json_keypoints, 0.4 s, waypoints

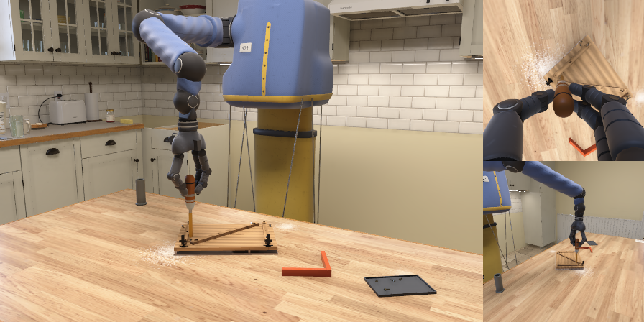R 839 173 193, -3 0 -100, -97 23 3, 19, tips 0 -25 175, 15 18 177, -15 15 176. Base. Camera 1844 990 523, -83 -52 -19, -53 85 0
{"arm": {"points": [842.6, 172.5, 313.1, 858.2, 168.3, 192.6, 820.6, 177.2, 193.6], "thumb": [0.0, -24.9, 174.8], "index": [15.2, 18.0, 176.7], "middle": [-15.2, 14.5, 176.1]}, "base": [0.0, 0.0, 0.000]}

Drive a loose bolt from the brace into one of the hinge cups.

{"arm": {"points": [843.0, 172.7, 308.3, 851.4, 170.1, 188.0, 828.2, 175.6, 188.7], "thumb": [0.0, -5.2, 167.3], "index": [15.2, 0.0, 169.5], "middle": [-15.2, 0.8, 170.6]}}
